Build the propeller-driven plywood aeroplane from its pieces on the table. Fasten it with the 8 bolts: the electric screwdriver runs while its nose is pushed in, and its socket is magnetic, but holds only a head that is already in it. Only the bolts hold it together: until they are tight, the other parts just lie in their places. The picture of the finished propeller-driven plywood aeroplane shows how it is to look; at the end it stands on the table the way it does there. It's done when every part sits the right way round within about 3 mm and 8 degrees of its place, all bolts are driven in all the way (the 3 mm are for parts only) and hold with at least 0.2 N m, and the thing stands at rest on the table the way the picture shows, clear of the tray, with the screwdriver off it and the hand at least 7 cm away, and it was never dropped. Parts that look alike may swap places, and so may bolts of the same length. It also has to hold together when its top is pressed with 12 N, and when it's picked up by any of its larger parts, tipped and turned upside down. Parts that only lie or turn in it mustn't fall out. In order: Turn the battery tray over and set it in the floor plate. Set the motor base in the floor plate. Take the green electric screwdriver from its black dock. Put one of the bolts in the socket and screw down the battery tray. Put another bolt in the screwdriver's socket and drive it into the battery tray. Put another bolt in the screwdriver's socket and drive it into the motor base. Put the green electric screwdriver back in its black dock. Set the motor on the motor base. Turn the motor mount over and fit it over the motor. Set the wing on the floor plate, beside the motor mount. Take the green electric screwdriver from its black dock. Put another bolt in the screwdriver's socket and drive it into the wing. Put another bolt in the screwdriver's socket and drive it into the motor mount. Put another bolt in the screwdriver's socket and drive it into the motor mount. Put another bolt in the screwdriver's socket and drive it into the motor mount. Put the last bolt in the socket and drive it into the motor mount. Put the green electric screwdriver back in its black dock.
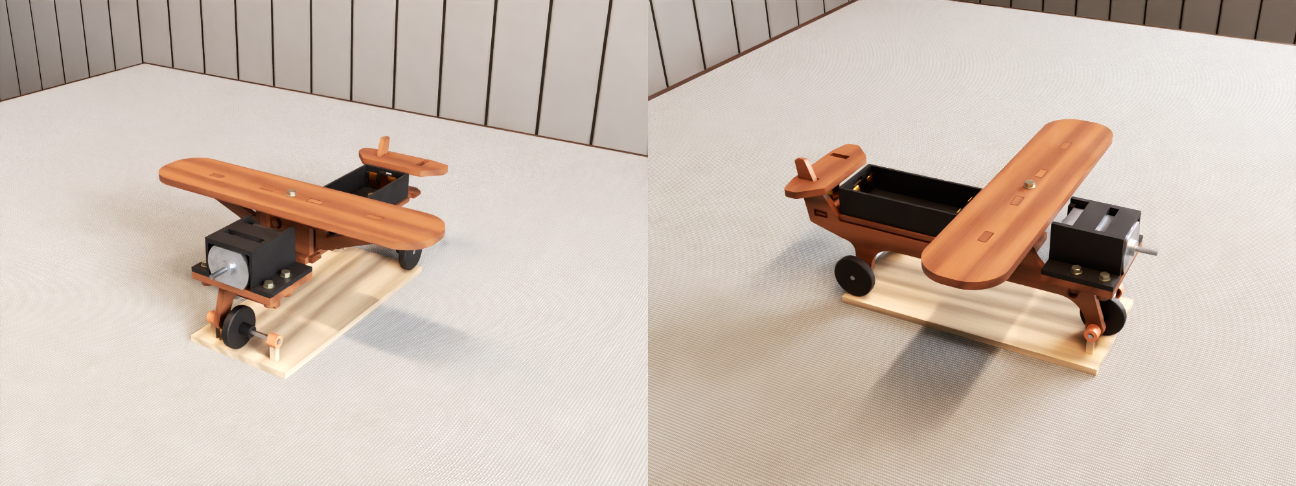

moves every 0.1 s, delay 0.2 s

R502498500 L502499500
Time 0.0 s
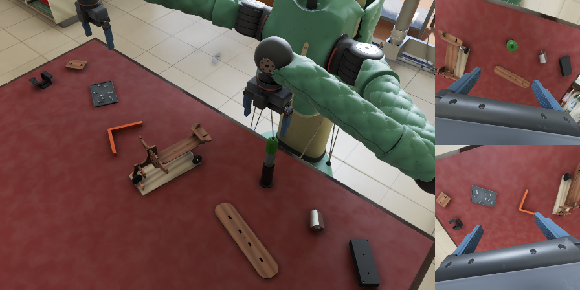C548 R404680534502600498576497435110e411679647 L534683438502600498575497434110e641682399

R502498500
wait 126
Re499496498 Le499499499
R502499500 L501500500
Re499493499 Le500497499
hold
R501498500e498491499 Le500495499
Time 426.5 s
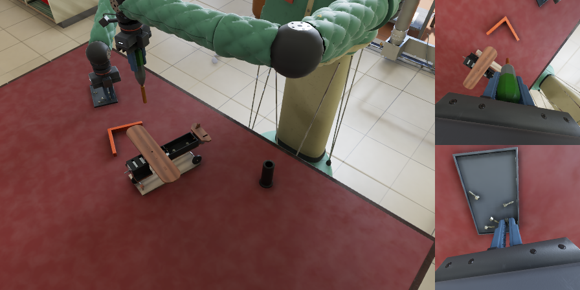C548 R392761555502600500589498546009e418653668 L442679497501600501549498587033e548615429

R501498500
hold
hold
R502498499
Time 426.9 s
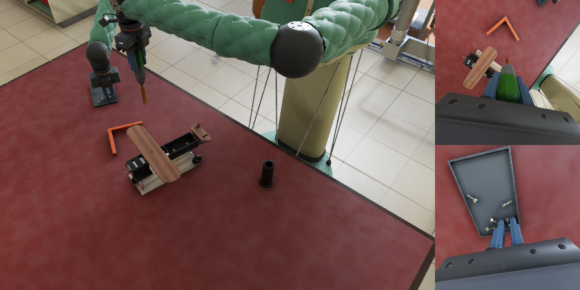C548 R392761555503600500592498539013e418653668 L442679497501600501549498587033e548615429

R503499498
R503499497
R503499496
R502500496
R502500498
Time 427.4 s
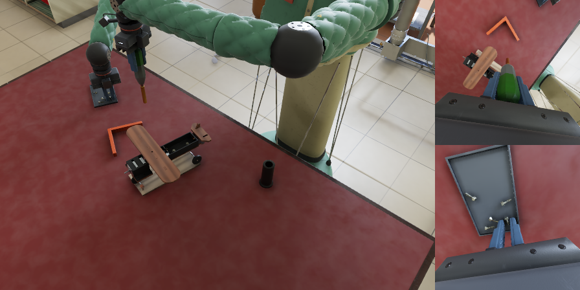C548 R392762554503600500592498539013e417654668 L442679497501600501549498587033e548615429

R502499499
R502499500500500500487
hold
hold
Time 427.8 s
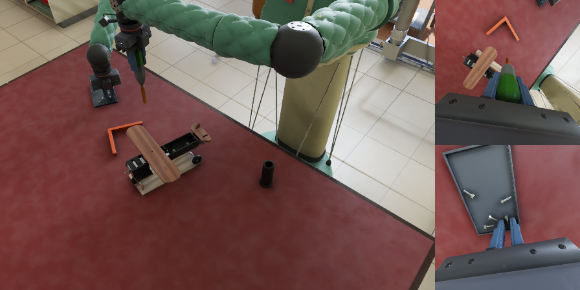C548 R392762553503600500592498539013e417654667 L442679497501600501549498587033e548615429

R502498500
hold
hold
hold
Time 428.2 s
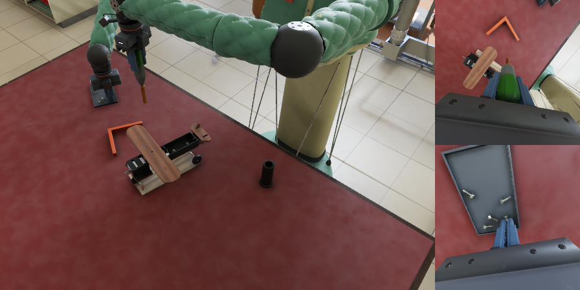C548 R393763553503600500592497539002e417654667 L442679497501600501549498587033e548615429

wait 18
R501495500 L501499500
R501491500 L501501500
R503487498499496499500 L501504500
R505485495498490498500 L501506500
R509486490496481495500e497498493 L501506500
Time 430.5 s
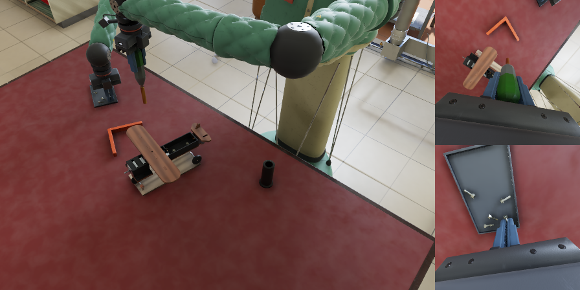C548 R393761553503600500592497539003e417654667 L442680497501600501549498587033e547615429

R514487485493472492500 L500504501
R517487482489465491500 L501501501
R519488481487461491500
R519488480485461492500 L502497500
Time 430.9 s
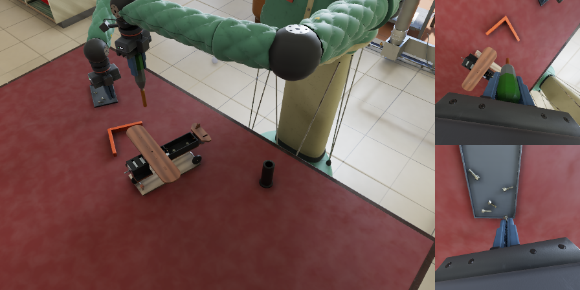C548 R396756549511599496577494563003e417652667 L441683497501600501549498587033e547617429

R520489479483461492500
R519488480481462494500e495506487
R518487481479463495500
R518487480477463496500
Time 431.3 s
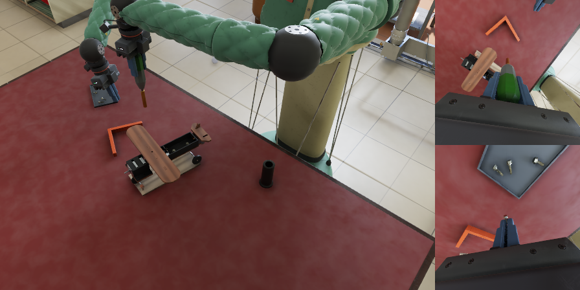C548 R404751539529595486527506596003e416654665 L441684497501600501549498587033e547617429

R519488479474464497500
R519489480473466498500
R519488481472467499500
R520487481469468500500
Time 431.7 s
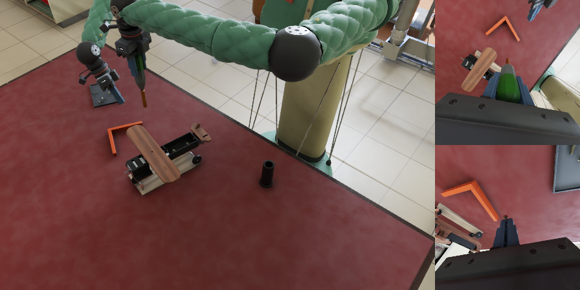C548 R412746530546585475475539589003e415656662 L441684497501600501549498587033e547617429

R520487481468470501500
R519487480466471502500
R518487479466473502500e498519483
R518488479464475503500
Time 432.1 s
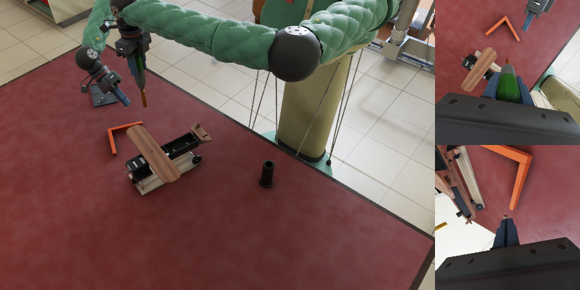C548 R420741521561571466442570542003e415662659 L441684497501600501549498587033e547617429

R518488480463477504500
R518487480462480504500
R518486481461482505500
R518487482460484506500
